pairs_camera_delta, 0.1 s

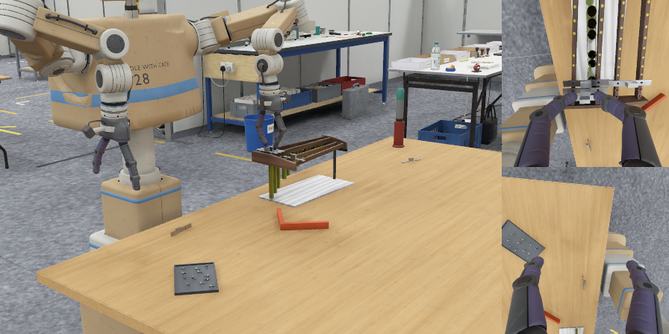R -320 21 1524, -5 94 33, -76 -25 59, 126, tips 0 -74 146, 0 74 147. L 60 -77 1968, 3 96 27, 72 16 -67, 25, tips 0 21 146, 0 -20 147. Base. Camera 640, -3 -96 -27

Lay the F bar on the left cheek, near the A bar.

R: position x=+0 y=+0 z=+0 thumb thumb_x=+0 thumb_y=+0 thumb_z=+0 index index_x=+0 index_y=+0 index_z=+0 | L: position x=-1 y=-21 z=-6 rotation rx=+0.1 ry=+0.0 rz=+0.0 grip=+1 thumb thumb_x=+0 thumb_y=+1 thumb_z=+0 index index_x=+0 index_y=-1 index_z=+0
